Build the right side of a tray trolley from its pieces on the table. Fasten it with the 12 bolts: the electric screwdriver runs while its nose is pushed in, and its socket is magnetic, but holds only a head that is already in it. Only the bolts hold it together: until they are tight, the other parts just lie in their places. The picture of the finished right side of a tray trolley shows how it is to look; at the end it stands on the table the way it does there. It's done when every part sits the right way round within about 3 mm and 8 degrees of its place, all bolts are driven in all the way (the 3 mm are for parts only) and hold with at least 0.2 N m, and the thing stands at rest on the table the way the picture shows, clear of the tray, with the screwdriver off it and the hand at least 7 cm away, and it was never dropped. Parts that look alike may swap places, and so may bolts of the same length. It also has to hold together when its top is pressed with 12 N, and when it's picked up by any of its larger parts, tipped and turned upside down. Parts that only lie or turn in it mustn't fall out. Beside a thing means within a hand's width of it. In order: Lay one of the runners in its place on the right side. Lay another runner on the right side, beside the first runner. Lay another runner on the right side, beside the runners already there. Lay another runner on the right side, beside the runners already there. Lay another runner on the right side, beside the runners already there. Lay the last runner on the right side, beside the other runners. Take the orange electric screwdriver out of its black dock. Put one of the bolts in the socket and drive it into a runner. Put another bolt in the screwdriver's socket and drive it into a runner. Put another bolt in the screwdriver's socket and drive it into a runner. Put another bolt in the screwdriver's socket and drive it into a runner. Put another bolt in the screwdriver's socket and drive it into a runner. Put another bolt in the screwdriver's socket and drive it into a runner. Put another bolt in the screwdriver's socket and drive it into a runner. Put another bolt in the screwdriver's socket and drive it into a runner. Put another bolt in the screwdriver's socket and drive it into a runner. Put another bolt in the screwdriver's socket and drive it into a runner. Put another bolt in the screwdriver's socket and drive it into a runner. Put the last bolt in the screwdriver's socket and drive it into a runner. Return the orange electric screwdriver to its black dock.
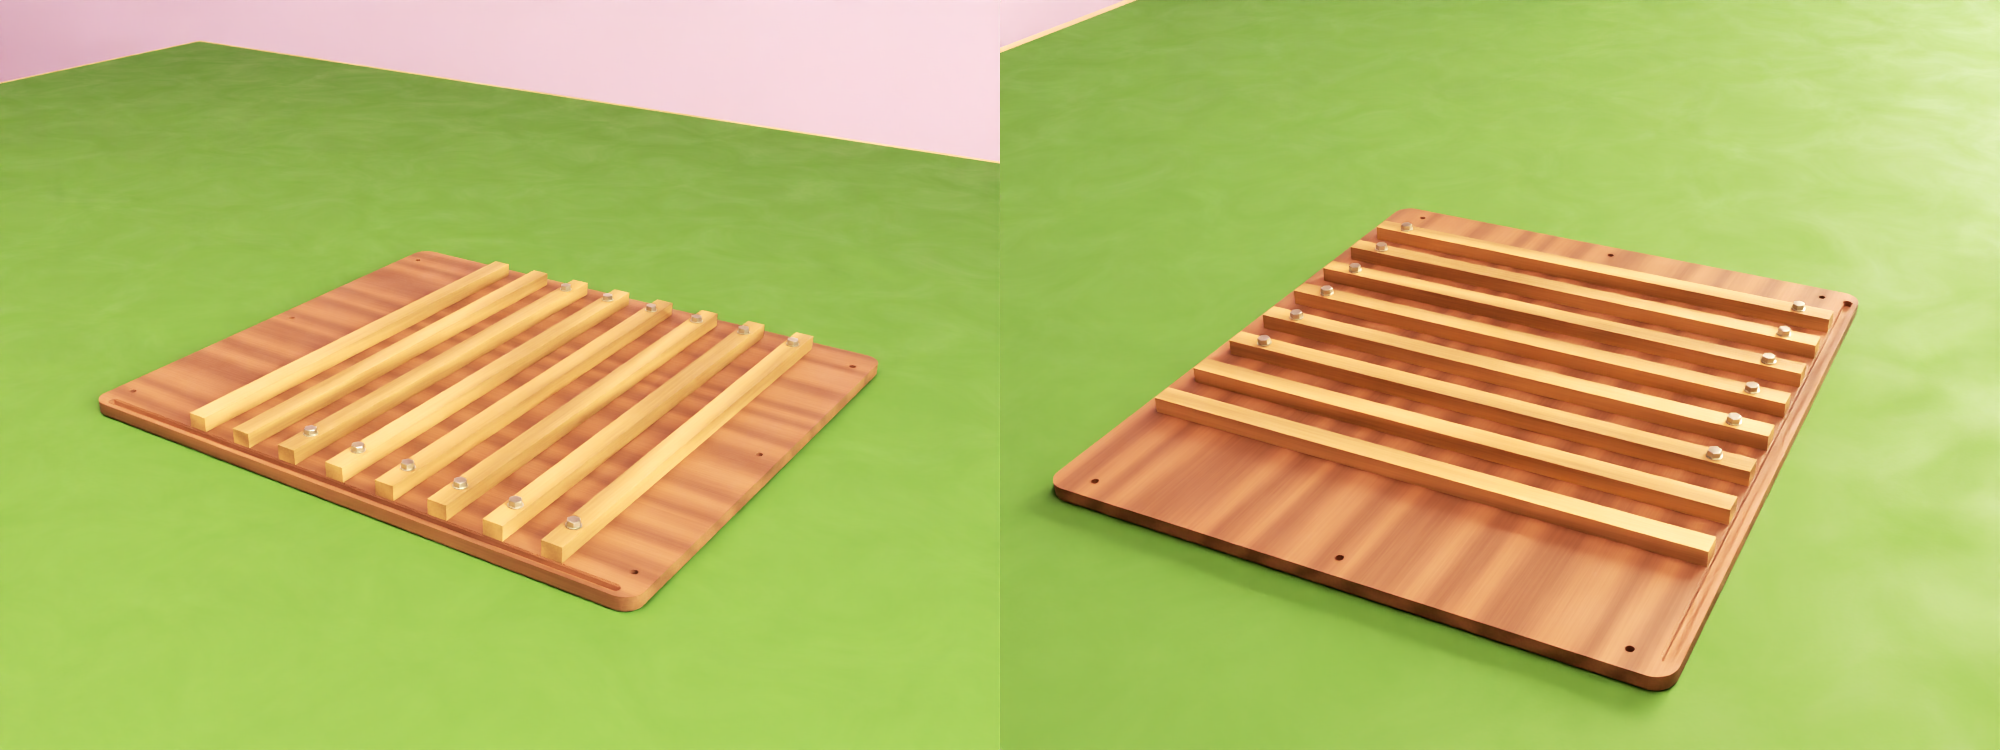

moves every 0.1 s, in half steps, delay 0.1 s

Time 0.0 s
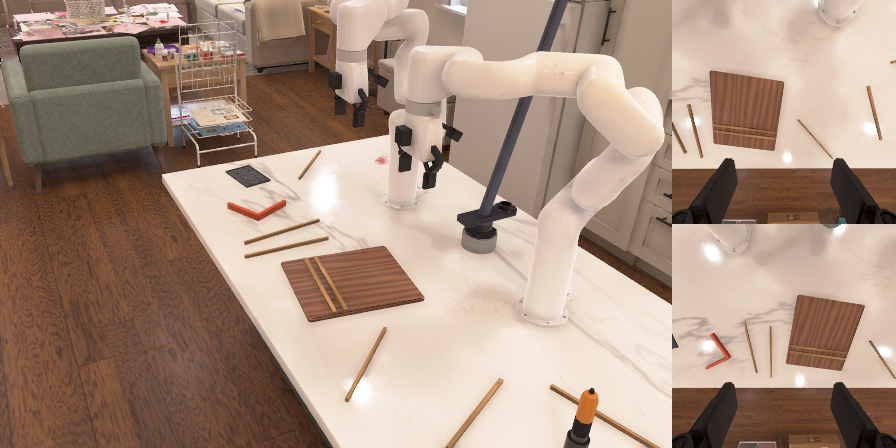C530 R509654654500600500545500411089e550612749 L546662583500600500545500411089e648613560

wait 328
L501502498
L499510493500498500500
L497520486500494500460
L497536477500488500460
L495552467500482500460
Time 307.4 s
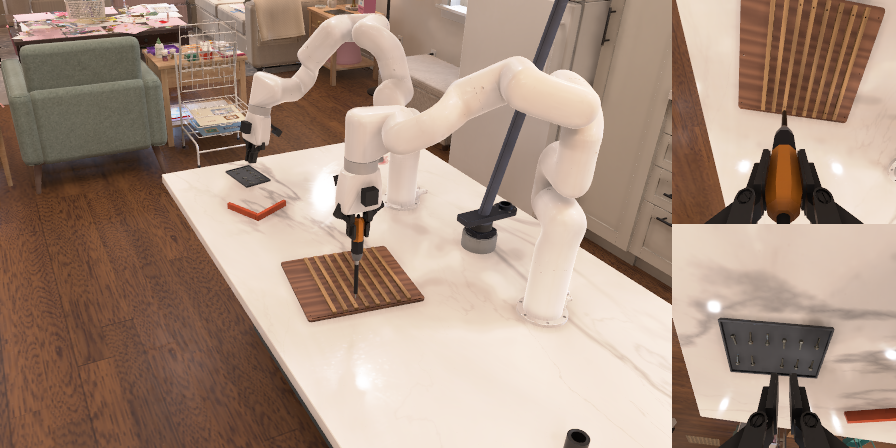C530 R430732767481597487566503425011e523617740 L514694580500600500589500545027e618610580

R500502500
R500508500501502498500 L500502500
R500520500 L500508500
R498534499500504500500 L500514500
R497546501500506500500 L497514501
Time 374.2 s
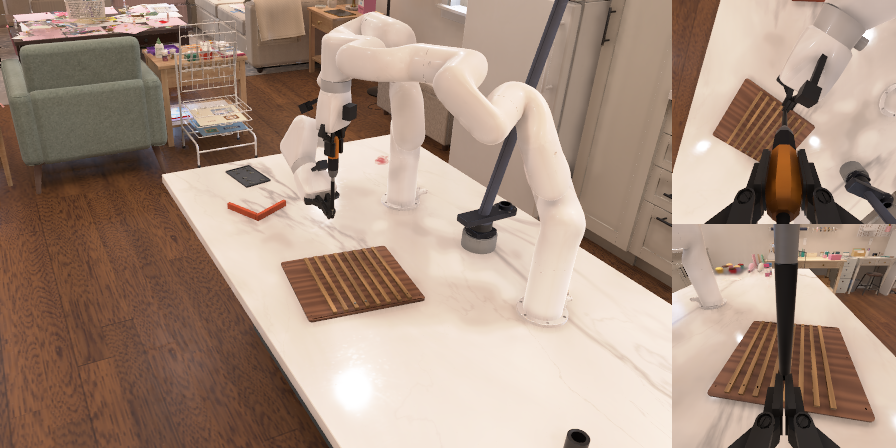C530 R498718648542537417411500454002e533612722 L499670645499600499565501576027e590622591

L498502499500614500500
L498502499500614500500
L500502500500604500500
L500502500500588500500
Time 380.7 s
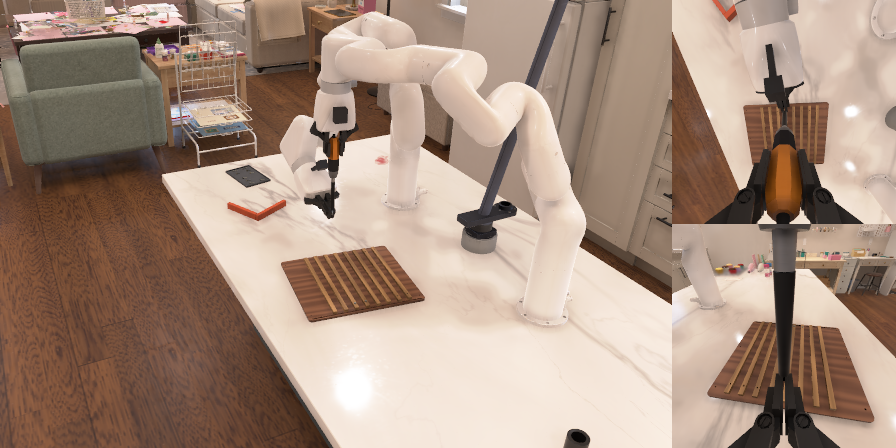C530 R498718648542537417411500454002e533612722 L499671644499600500600501507027e589622589

L500498500499550502500
L500498500500502500500
L498500499500454500500
L500500500499422502500
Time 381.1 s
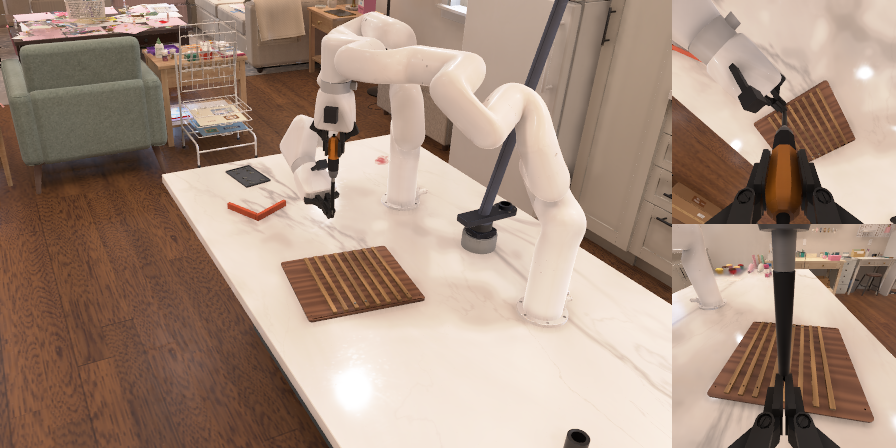C530 R498718648542537417411500454002e533612722 L499671644499600501598501480027e589622588

L500498500499412502500
L500498500499420502500
L500500500500448500500
hold
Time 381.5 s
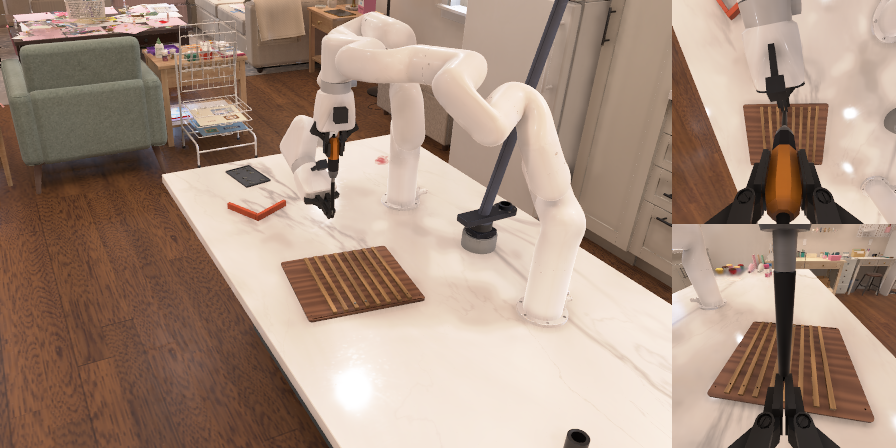C530 R498718648542537417411500454002e533612722 L499671644499600500591501542027e590621590

L500500500500496500500
hold
L500498500
hold
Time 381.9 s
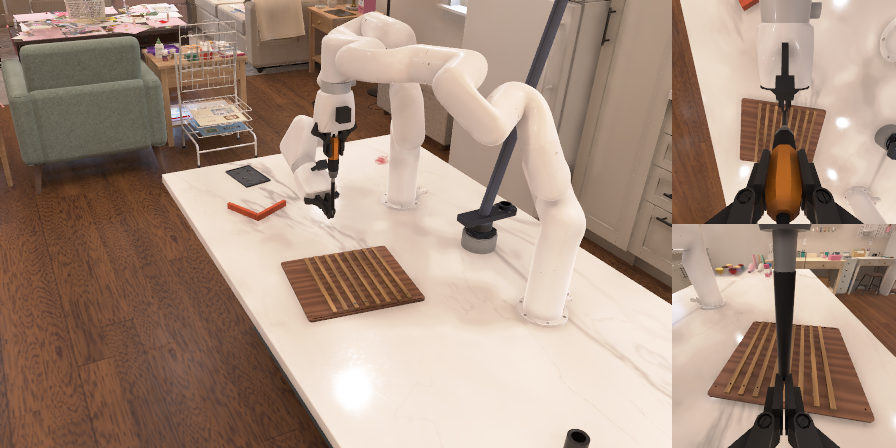C530 R498718648542537417411500454002e533612722 L499671644499600500589501546027e590621590

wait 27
R500500500500500500514
R500500500500500500505
hold
hold
hold
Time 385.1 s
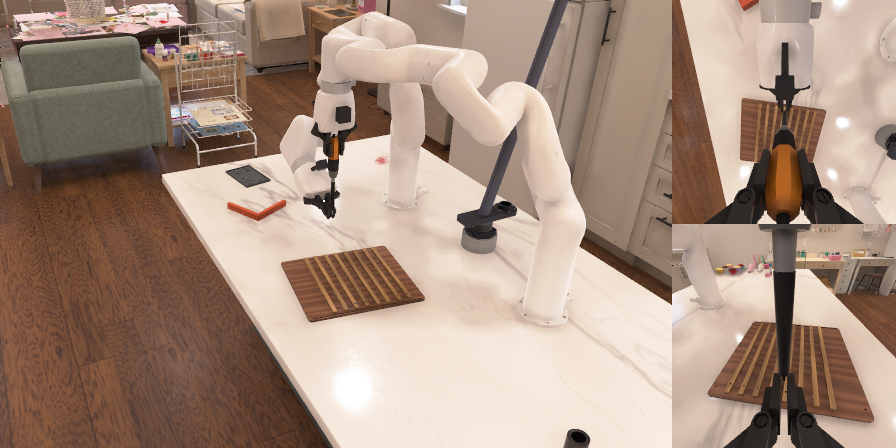C530 R498718648542537417411500454011e533612722 L499671645499600500589501545027e590622590

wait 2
R499500502
R498500506
R489500519 L498496499
R480500535
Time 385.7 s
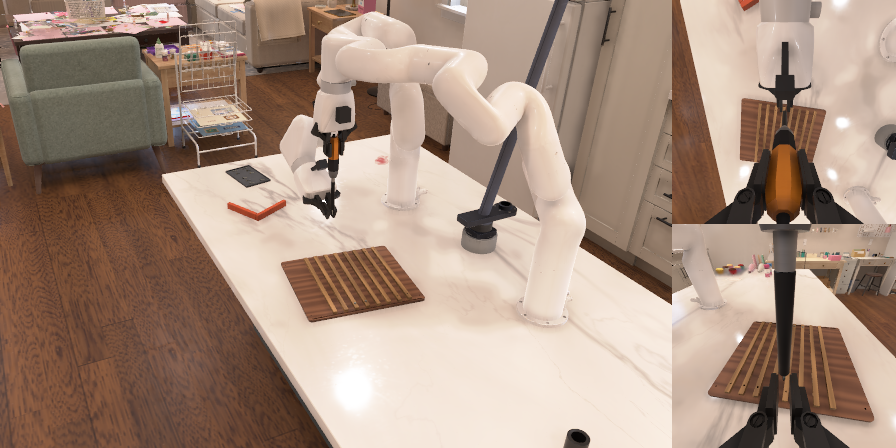C530 R498718649543537417411500454011e533612723 L499671645499600500589501545027e590622590

R471498551 L500494500
R468498564503500499500 L503492497
R461500575508502497500 L506492487
R459502580511502494500 L512494472
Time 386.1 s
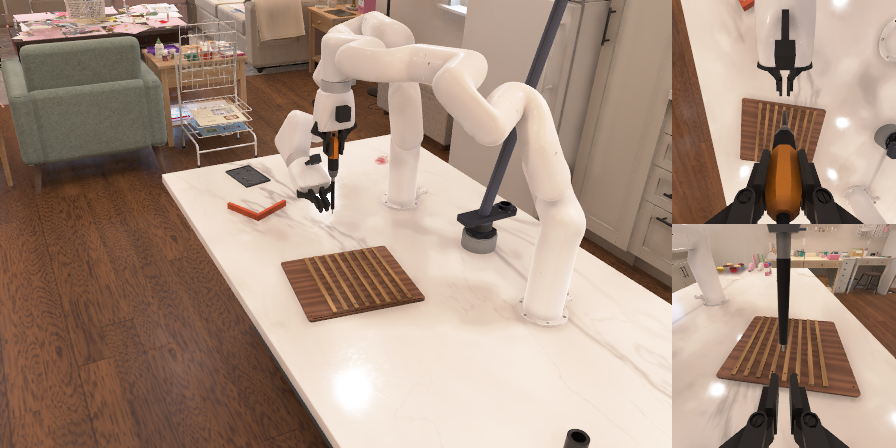C530 R492718658542537417411500455011e532612725 L499670644499600500589501545027e590621590

R460502577517502492500 L520502454
R460504577524506491500 L530506441
R458504576529508489500 L535510424
R458504576533510488500 L541514411
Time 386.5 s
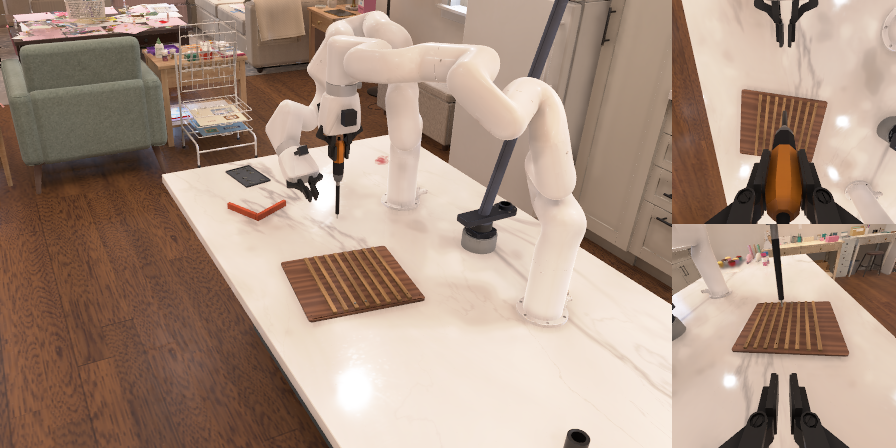C530 R483719677541547422409513460011e531613728 L505671634499600500589501545027e602615585

R461504570533510488500 L542516407
R463504569533512488500 L543518412
R462506573535512489500 L545520411
R460504572535512489500 L545520406
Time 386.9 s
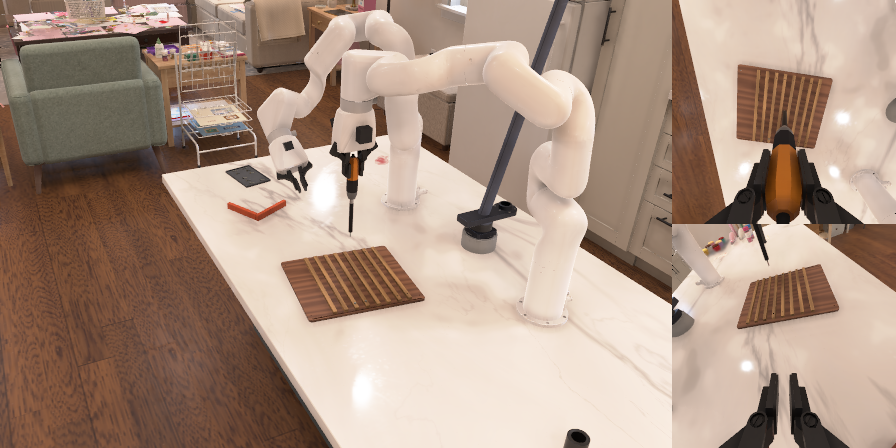C530 R475720693540561432408530473011e531613730 L514675614499600500589501545027e618610583

R461506570533514490500 L545518411
R463506571532516492500 L546520413
R462506573534516493500 L542526418498500499500
R462504573534516493500 L536532433
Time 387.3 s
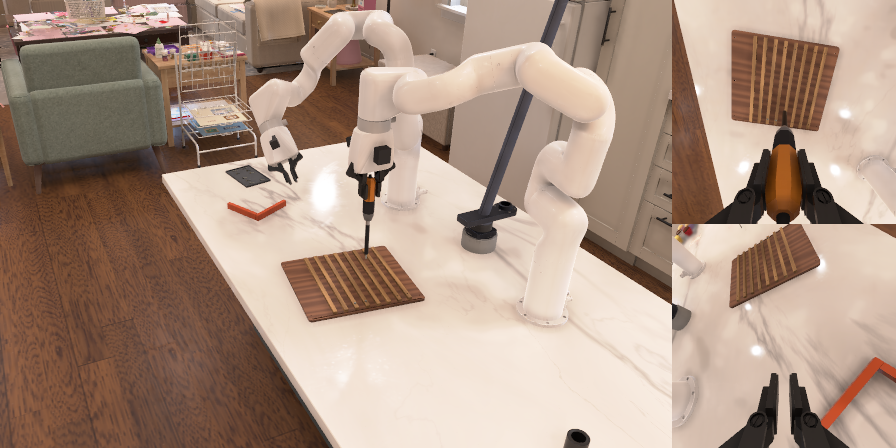C530 R467721706538572442409539489011e529614731 L522679597499600500589501545027e629609584

R465506572533518495500 L526538455
R463504575532518496500 L516544468
R463504571532518496500 L507544483
R463504569532518496500 L501536494
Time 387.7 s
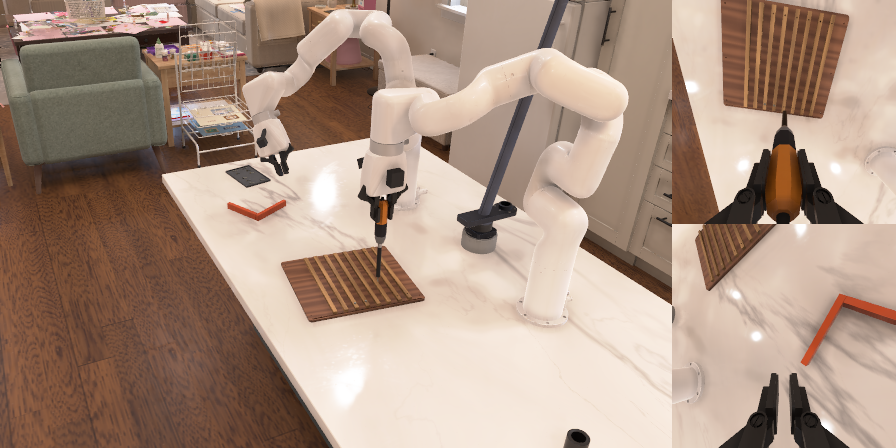C530 R459722723534583456411543511011e527615732 L528687586499600500589501545027e634609584

R461504570533520499500 L498526499
R462504573533520499500 L499516502
R463504571530520500500
R462504573530522500500
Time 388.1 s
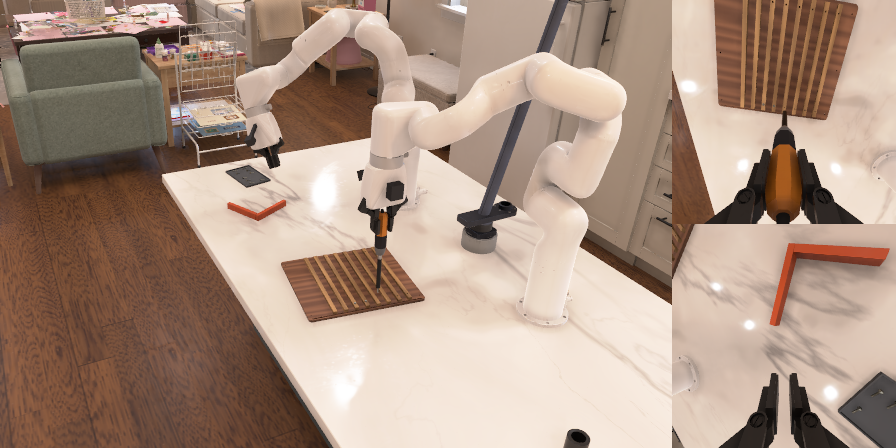C530 R451722738531591472415539535011e523616733 L528693585499600500589501545027e633609584

R459502574532522503500e482510512
R460504568529520504500
R461502570529522504500
R462502568531522505500
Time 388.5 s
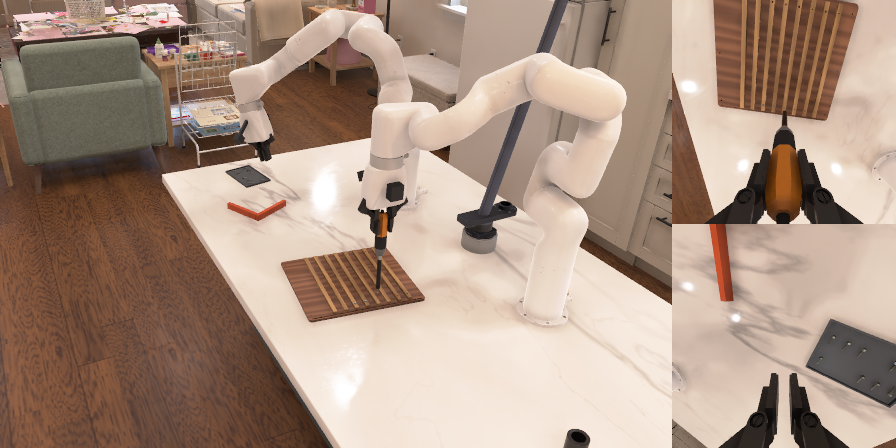C530 R442723754526596488422529556011e519619735 L528694585499600500589501545027e633609584

R464504567530522506500
R465510566527520507500
R471516557523518508500
R477522542517514505500
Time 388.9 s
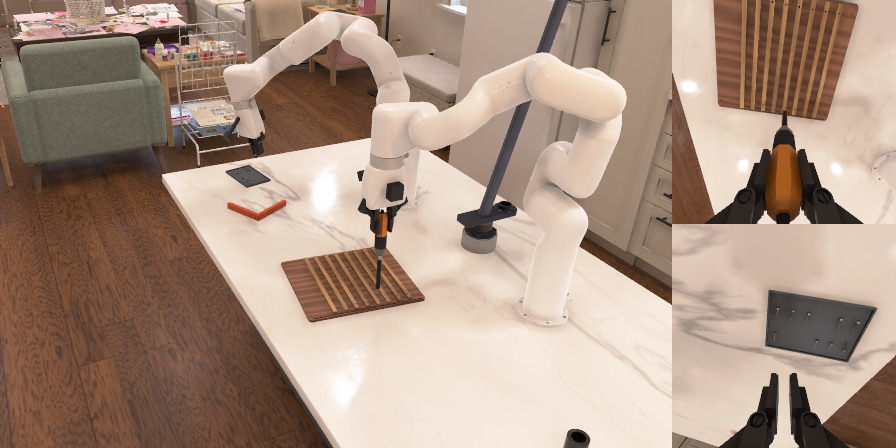C530 R434725770521597506433510574011e513623735 L528694585499600500589501545027e633609584

R485526529514508504500
R491528520509506504500
R496522505
R501516503
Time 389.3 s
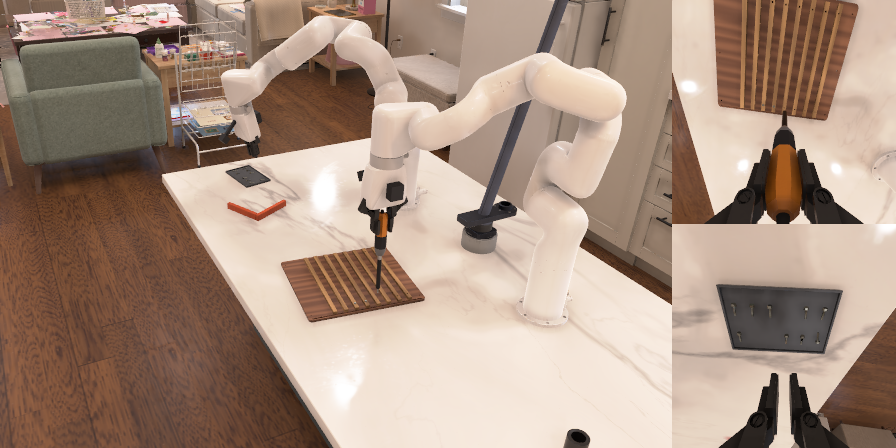C530 R431730776519597513438502578011e510625735 L528694585499600500589501545027e633609584

hold
hold
hold
hold
hold
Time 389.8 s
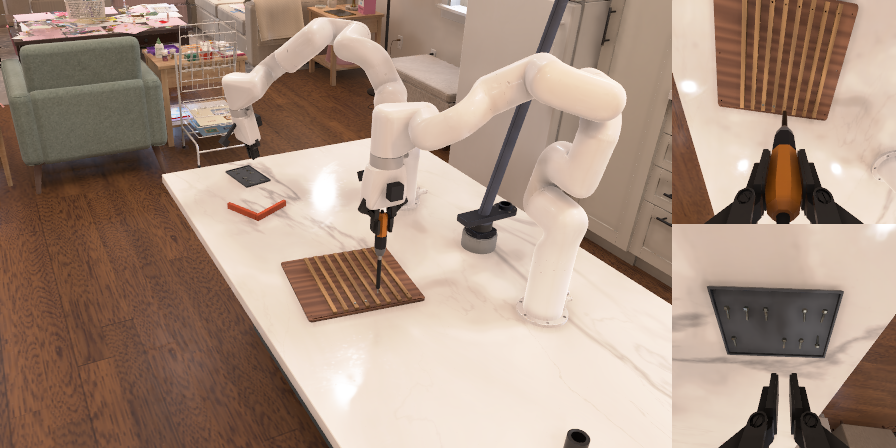C530 R431731776519597513438502578011e510625735 L528694585499600500589501545027e633609584

hold
hold
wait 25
R500502500 L500500500
R500510500 L500502500
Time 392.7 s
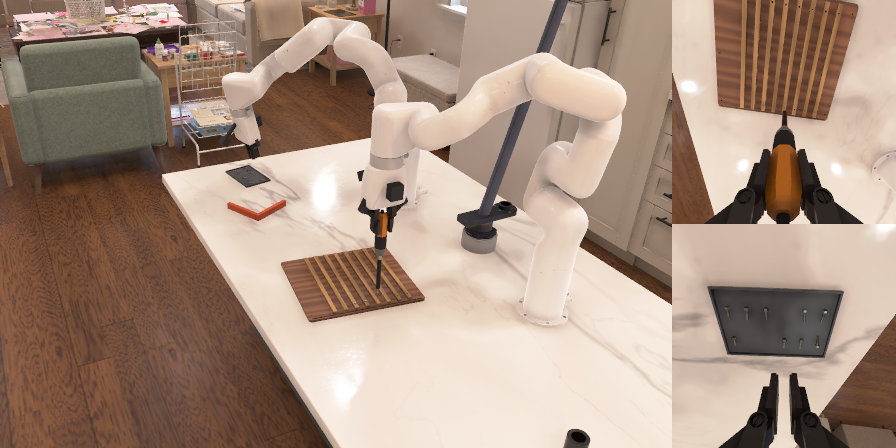C530 R431731776519597513438502578011e510625735 L528694585499600500589501545027e633609584

R502522501500502500500 L500506500
R503538499501504498500 L498514499
R500546500500506500500 L497520501
R501544498 L497518501
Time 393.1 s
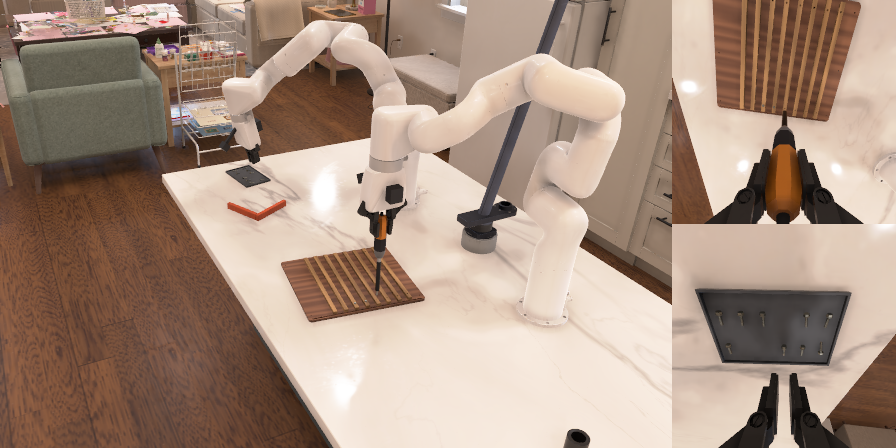C530 R431737776520597513439502579011e508627736 L528696585499600500589501545027e632609584

R500534500500502500500 L497512501
R498526499500502500500 L498510499
R499518497 L500510500
R498510499 L498504499
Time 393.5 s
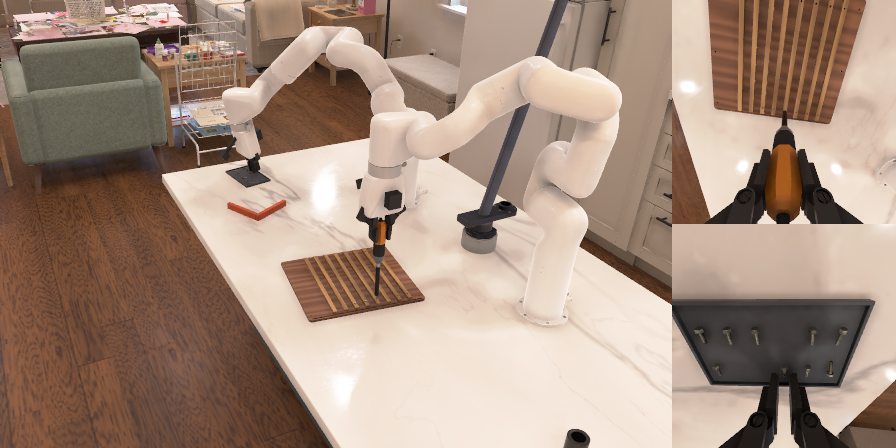C530 R431744776520597512441502581011e504630736 L527699585499600500589501545027e631609584

R500508500
hold
hold
hold
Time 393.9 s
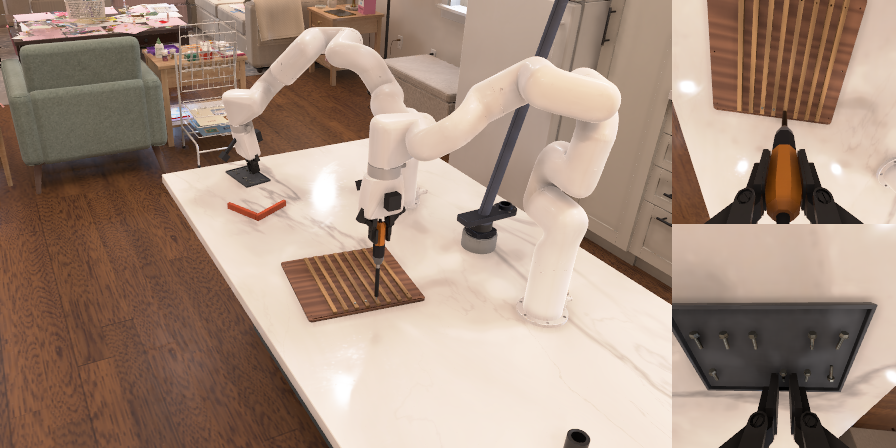C530 R431745776520597512441502581011e504630736 L527700585500600500589501545027e630609583

hold
hold
R502502501500500500489 L500500500499500502500
L500502500
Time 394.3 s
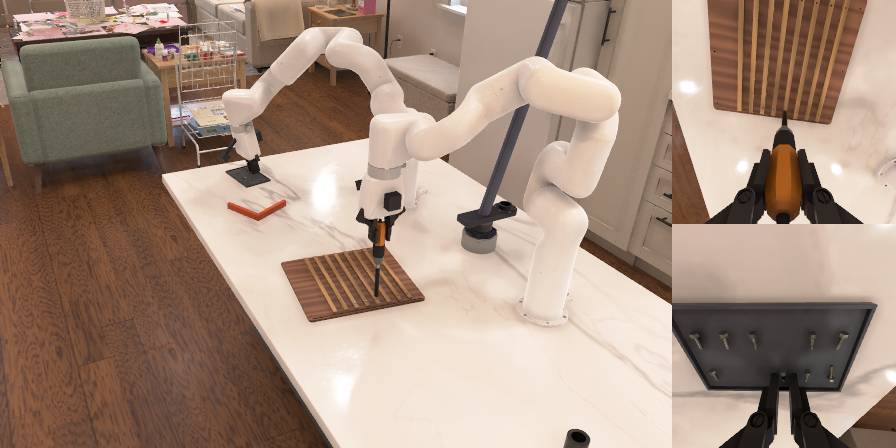C530 R431745776520597512441502581011e504630736 L527700585499600500589501545027e630609583

L502506501
L504508500
L504508500
L504510500
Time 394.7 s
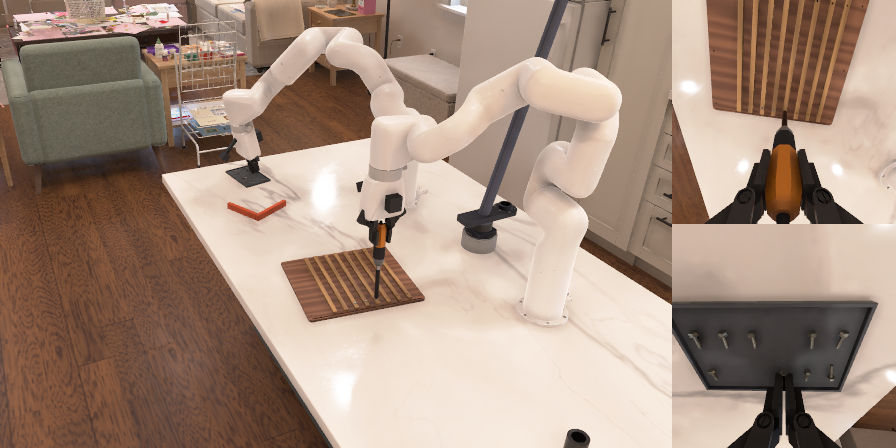C530 R431745776520597512441502581002e504630736 L528701585499600499589502545027e630609584

L506514501
L506516501
L506516501
L506516501
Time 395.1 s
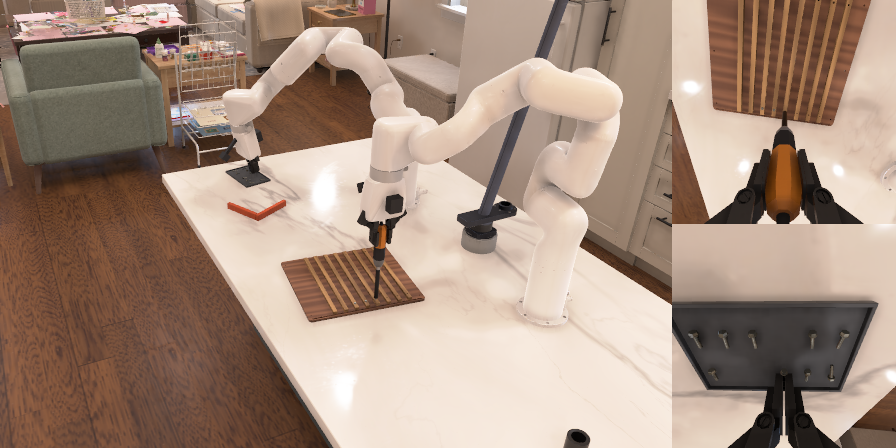C530 R431745776520597512441502581002e504630736 L528702585498600499589503545027e631609584

hold
hold
hold
hold
